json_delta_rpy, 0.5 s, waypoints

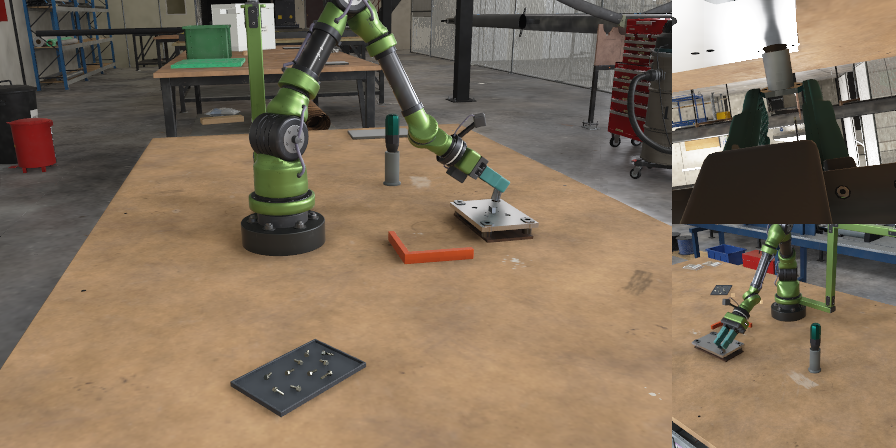R 487 79 834, 82 3 -57, -4 100 -1, 29. Camera -70 -1216 1199, 14 94 -32, 99 -15 -2

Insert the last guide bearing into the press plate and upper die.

{"arm": {"position": {"x": 2.5, "y": -0.4, "z": -3.7}, "rotation": {"roll": 0.0, "pitch": -0.6, "yaw": 0.0}, "grip": 0.00}}
